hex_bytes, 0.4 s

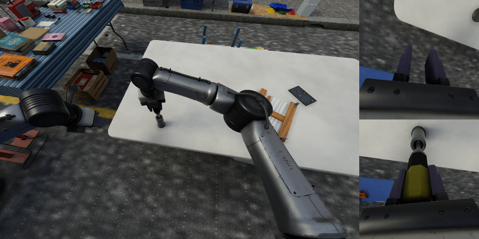R -107 440 301, 0 100 0, 98 0 18, 32. L -330 415 207, 0 97 25, 100 0 0, 26. Base. Head 0 62. Camera 650, 0 88 47, 100 0 0

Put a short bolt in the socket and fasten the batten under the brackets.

78D8F55798027F87D0FF8800800800800800800B99800800800800800
